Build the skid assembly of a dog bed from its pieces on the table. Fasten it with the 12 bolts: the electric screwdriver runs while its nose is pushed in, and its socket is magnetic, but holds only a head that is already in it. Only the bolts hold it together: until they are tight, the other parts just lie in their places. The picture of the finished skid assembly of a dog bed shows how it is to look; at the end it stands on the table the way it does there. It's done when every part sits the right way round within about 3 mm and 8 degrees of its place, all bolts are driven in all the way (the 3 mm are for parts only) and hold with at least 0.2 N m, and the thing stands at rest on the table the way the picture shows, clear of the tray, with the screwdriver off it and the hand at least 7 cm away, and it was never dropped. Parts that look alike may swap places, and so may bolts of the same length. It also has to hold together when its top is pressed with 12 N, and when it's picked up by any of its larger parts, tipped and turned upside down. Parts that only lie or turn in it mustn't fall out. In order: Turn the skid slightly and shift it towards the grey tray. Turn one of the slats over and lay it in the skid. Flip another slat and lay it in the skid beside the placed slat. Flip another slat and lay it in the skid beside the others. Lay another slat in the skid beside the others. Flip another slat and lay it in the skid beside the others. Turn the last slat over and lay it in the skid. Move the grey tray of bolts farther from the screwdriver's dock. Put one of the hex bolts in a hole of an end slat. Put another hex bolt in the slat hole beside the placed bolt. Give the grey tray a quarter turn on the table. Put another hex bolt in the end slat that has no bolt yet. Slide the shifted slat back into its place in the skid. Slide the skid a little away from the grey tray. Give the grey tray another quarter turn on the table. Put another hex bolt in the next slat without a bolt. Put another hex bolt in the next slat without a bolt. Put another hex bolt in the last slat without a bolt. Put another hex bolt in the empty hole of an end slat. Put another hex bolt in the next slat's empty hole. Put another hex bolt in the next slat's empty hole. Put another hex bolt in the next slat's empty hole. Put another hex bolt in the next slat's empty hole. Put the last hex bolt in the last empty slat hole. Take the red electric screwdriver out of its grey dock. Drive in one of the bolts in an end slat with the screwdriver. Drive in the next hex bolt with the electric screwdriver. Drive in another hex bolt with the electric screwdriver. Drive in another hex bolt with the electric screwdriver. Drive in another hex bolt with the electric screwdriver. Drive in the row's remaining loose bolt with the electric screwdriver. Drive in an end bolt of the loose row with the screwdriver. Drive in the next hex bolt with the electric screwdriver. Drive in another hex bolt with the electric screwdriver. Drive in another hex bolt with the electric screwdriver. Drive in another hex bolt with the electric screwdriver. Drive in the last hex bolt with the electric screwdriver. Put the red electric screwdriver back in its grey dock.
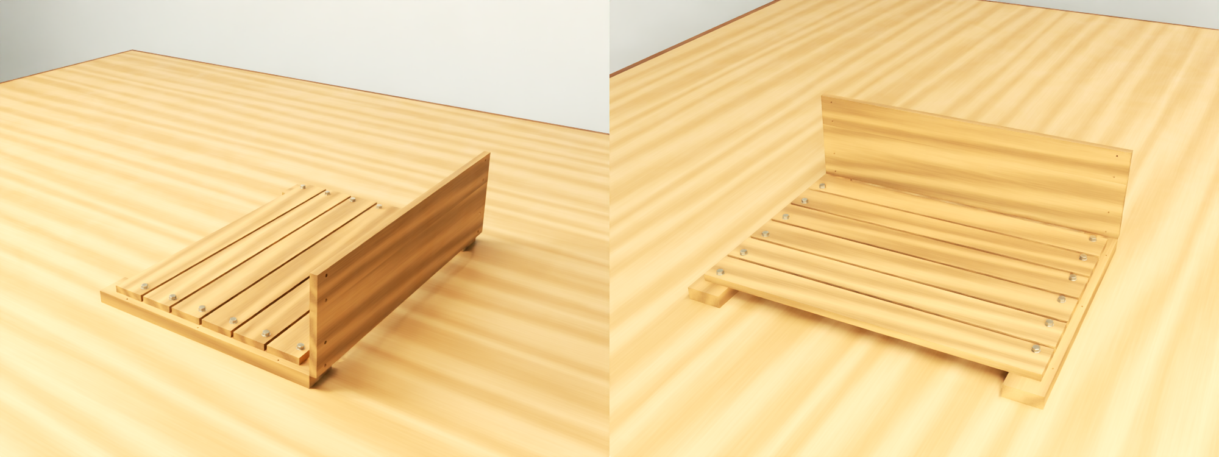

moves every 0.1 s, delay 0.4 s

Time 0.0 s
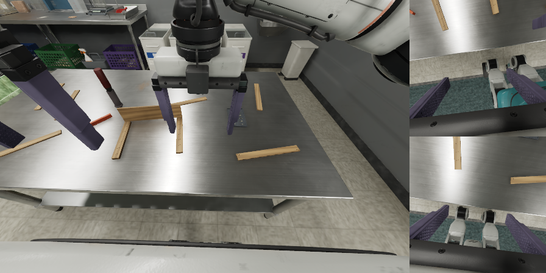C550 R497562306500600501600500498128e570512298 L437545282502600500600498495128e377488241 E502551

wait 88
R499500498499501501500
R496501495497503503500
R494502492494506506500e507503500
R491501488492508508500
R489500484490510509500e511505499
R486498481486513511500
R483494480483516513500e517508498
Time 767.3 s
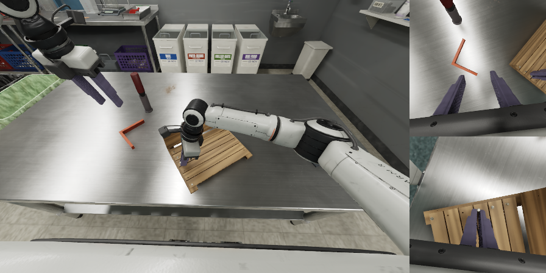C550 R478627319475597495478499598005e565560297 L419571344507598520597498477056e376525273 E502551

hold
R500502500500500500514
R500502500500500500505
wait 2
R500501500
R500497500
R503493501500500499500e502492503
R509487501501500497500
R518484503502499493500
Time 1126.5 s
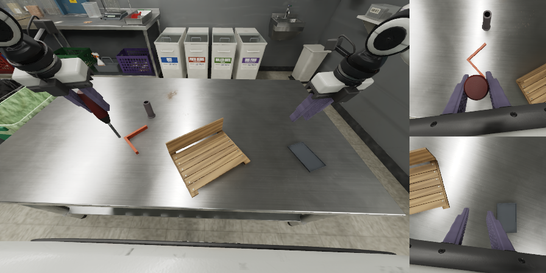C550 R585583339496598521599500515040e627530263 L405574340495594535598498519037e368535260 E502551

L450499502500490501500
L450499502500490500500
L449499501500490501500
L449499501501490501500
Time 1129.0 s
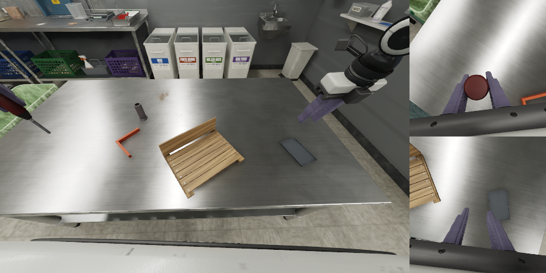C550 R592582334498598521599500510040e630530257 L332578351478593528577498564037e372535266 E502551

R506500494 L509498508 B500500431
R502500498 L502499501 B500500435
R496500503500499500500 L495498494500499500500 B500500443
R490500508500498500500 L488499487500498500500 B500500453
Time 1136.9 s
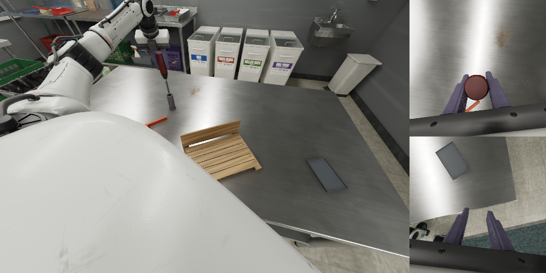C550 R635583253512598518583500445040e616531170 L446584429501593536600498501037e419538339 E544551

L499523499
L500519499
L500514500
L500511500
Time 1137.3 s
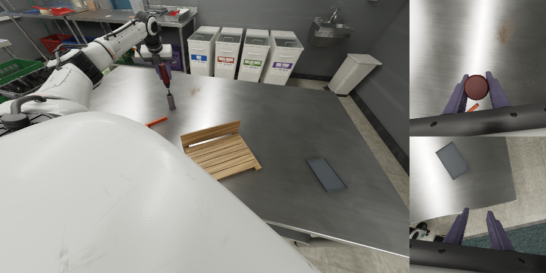C550 R635583253512598518583500445040e616531170 L446597429501593536600498501037e417541338 E544551

L500508499
L500509499
L500511499
L500512500
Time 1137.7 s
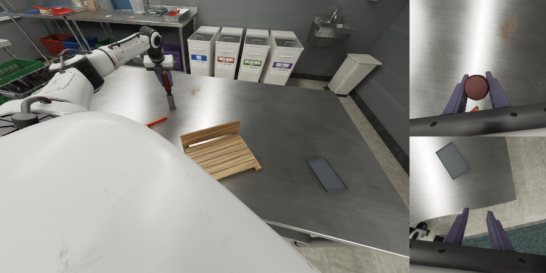C550 R635583253512598518583500445040e616531170 L446606429501593536600498501037e417543338 E544551

hold
hold
hold
hold
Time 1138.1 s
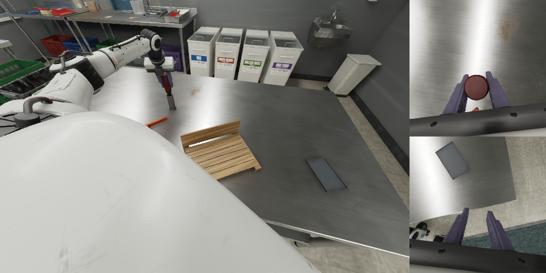C550 R635583254512598518583500445040e615531171 L446606430501593537600498501037e417543338 E544551

hold
L500511499
L500509499
L500507499
L499504500
L499502500
L500501500499500500533
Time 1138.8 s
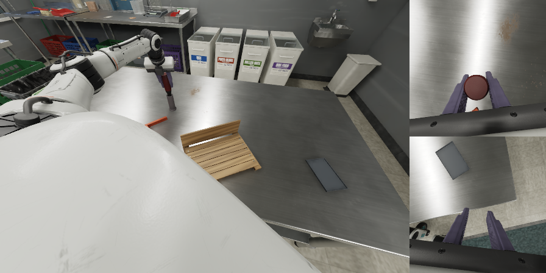C550 R635583254512598518583500445040e615531170 L446606430501593537600498501037e417543338 E544551

hold
hold
hold
hold
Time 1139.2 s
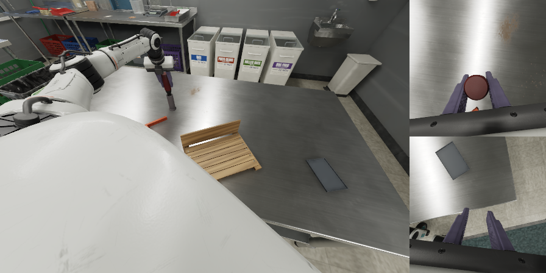C550 R635582254512598518583500445040e615531170 L446605430501593536600498501037e417543338 E544551

hold
hold
L500496498
L500492496
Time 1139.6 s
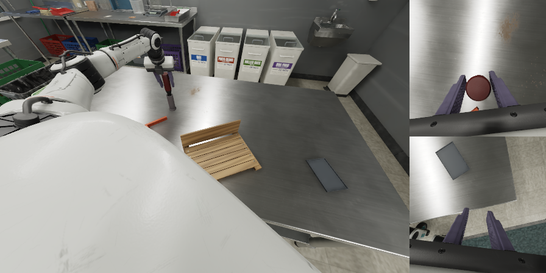C550 R635582254512598518583500445040e616531170 L446606429501593536600498501070e418543338 E544551

L500484494
L500477491
L500471488
L500468486
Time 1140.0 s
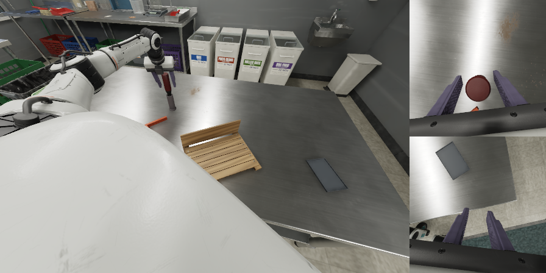C550 R635582254512598518583500445040e616531170 L446605429501593536600498501070e417542337 E544551

L501469487
L501472488
L500479490
L500485494
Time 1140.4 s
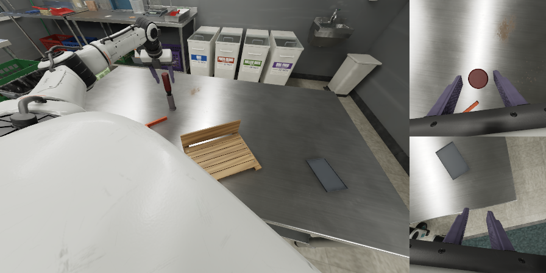C550 R635583254512598518583500445040e616531170 L446594424501593536600498501070e412539335 E544551

L501492497
hold
L500500500
hold
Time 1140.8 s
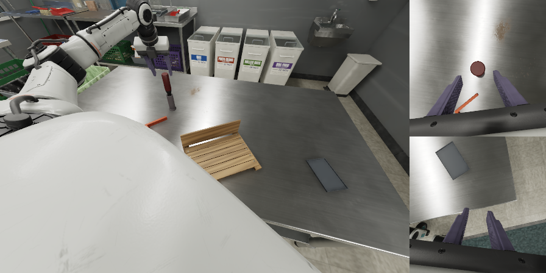C550 R635583254512598518583500445040e616531170 L446583420501593536600498501070e410537334 E544551

hold
hold
hold
hold
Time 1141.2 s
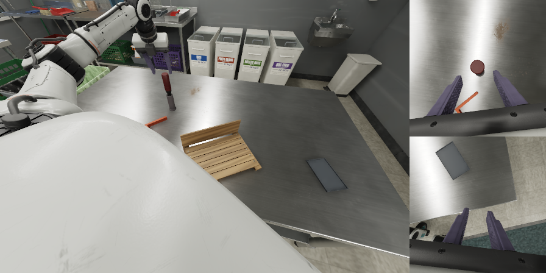C550 R635583254512598518583500445040e616531170 L446581419501593536600498501070e410536334 E544551

hold
hold
hold
hold
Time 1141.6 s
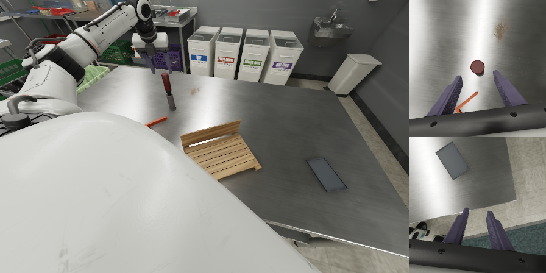C550 R635583254512598518583500445040e616531170 L446581419501593536600498501070e410537334 E544551

hold
hold
hold
hold
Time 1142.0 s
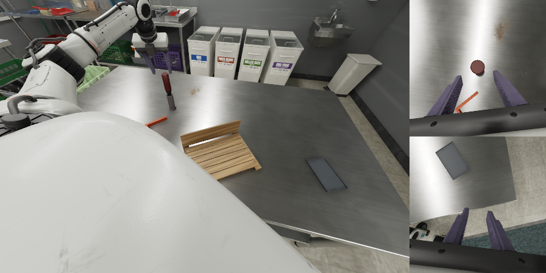C550 R635583254512598518583500445040e616531170 L446581419501593536600498501070e410537334 E544551

done
